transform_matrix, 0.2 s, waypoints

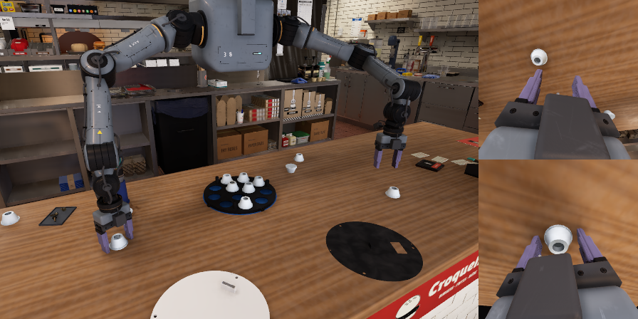R 337 -586 14, 0 0 -100, 44 -90 0, 72. L 521 399 147, 0 0 -100, -46 -89 0, 62. Base. Camera 1168 -594 597, -82 43 -38, 47 88 0
right matrix: 0.897 0.442 0.001 0.337 0.442 -0.897 -0.001 -0.586 0.001 0.001 -1.000 0.014; gripper: 0.072
left matrix: 0.890 -0.456 0.000 0.521 -0.456 -0.890 0.002 0.399 -0.001 -0.002 -1.000 0.147; gripper: 0.062
base: 0.000 0.000 0.000

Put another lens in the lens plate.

right matrix: 0.897 0.442 -0.001 0.337 0.442 -0.897 -0.001 -0.586 -0.001 0.001 -1.000 0.014; gripper: 0.038
left matrix: 0.890 -0.456 0.000 0.521 -0.456 -0.890 0.002 0.399 -0.001 -0.001 -1.000 0.147
